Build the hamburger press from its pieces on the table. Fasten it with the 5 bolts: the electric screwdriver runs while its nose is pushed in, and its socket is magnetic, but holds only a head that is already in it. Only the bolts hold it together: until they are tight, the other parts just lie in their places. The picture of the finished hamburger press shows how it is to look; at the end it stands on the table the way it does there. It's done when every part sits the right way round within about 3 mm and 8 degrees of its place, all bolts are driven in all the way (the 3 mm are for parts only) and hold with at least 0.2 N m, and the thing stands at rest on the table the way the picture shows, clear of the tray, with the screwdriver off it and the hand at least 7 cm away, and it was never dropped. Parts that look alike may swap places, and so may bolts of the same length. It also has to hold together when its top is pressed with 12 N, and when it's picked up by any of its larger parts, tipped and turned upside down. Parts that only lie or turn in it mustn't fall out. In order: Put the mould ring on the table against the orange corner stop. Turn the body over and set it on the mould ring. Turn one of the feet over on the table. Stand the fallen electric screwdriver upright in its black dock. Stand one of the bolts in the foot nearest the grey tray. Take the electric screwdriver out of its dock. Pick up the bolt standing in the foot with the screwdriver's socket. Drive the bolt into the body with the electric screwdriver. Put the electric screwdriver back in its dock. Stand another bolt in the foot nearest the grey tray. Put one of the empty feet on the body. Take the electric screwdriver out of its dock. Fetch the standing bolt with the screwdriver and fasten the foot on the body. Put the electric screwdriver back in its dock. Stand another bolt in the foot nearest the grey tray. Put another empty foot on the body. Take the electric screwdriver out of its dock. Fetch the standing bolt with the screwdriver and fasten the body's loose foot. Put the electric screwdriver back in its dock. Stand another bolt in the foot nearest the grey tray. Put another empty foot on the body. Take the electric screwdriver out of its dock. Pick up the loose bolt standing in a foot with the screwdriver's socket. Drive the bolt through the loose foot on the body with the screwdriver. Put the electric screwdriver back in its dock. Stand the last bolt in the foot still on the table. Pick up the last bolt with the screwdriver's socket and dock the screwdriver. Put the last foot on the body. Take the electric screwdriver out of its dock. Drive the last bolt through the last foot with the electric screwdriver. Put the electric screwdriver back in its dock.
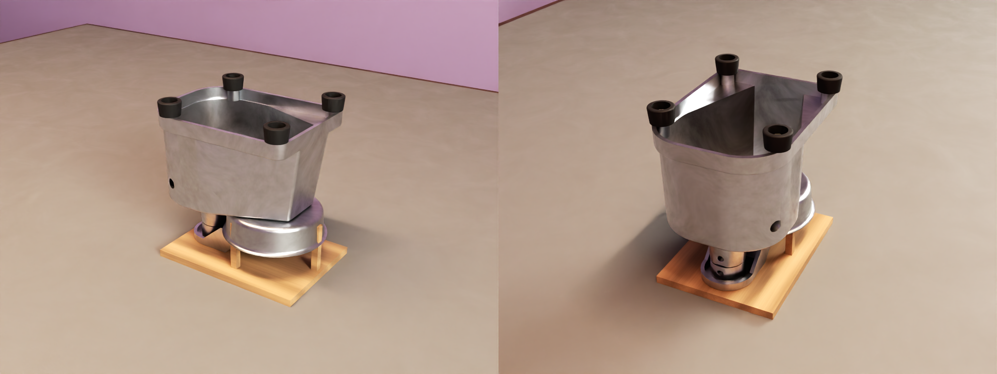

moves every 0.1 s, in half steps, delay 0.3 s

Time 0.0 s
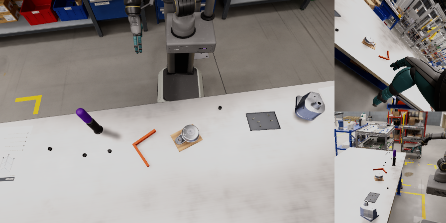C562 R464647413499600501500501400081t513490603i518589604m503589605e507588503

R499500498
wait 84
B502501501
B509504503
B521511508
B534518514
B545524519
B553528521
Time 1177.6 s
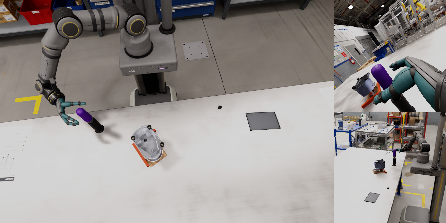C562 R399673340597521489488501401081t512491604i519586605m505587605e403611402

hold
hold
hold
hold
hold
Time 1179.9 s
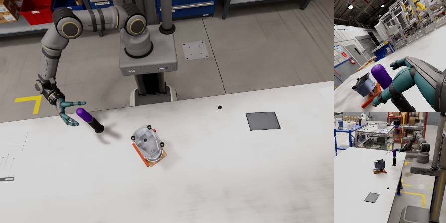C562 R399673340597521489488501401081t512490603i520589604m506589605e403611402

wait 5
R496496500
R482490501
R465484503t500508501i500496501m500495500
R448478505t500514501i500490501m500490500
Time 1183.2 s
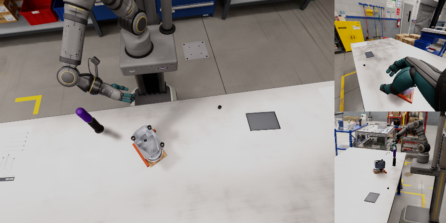C562 R460651349547575547570501428032t512517605i520561605m505562605e441574406

R639504522478466514500
R641502521479466511500
R644502522479466511500
R644500522478466510500
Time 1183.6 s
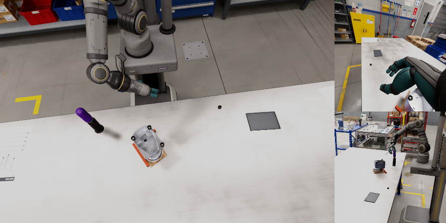C562 R482651353531583547582502443032t512517605i520561605m505562605e450571410

R645502524475464509500
R645504524474464507500
R645508524473464505500
R641512521472462504500
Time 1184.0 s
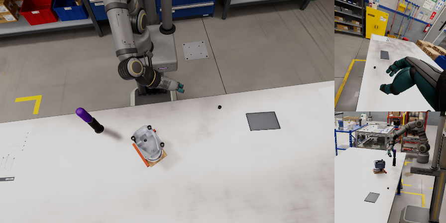C562 R505652356516590541592502460032t512517605i520561605m505562605e455570410

R637516522472460504500
R633522519471460502500
R629530519470460500500
R617544519470460498500
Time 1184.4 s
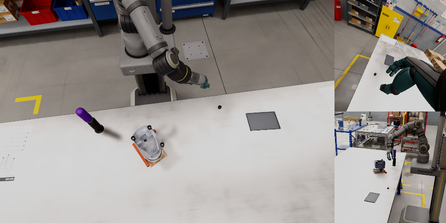C562 R528653359505595530598502479032t512517605i520561605m505562605e461572406

R603562517471460497500
R585588513473464496500
R565610510478468496500
R543628508482478496500
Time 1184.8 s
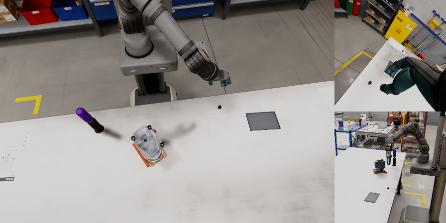C562 R548657362498599515600501501032t512517605i520561605m505562605e469577398

R523636506489486497500
R510640501
R501636497497496499500
R498626496
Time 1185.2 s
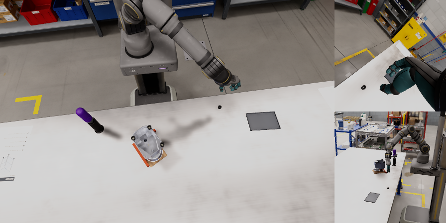C562 R561673364498600502598501520032t512517605i520561605m505562605e478586389

R496610497
R497590499
R498566501
R498540501
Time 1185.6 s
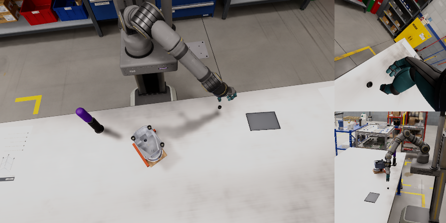C562 R563694364499600500597501523032t512517605i520561605m505562605e482599381

hold
hold
hold
hold
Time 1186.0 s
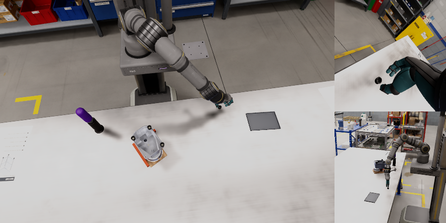C562 R563707364499600499597501523032t512517605i520561605m505562605e484608377

hold
hold
hold
hold
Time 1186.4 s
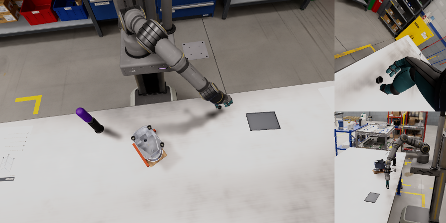C562 R563708364499600499597501523032t512517605i520561605m505562605e484608377

hold
hold
hold
hold
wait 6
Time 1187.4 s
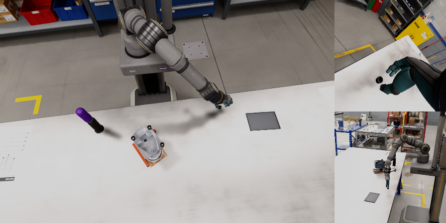C562 R563708364499600499597501523032t512517605i520561605m505562605e484608377

hold
R498502501
R499508503
R497516504
R497522506
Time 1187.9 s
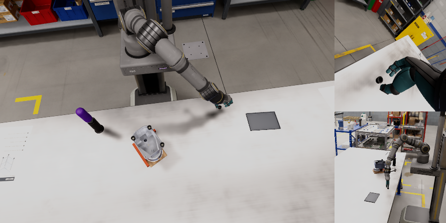C562 R563708364499600499597501523032t512517605i520561605m505562605e484608377

R495524507
R495524507
R497520506
R497516504
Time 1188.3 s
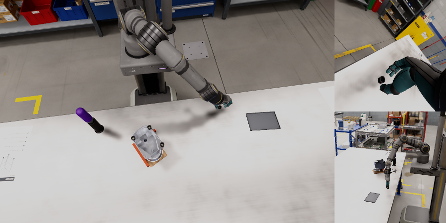C562 R562710365499600499597501523032t512517605i520561605m505562605e484610376

R497510504
hold
hold
hold
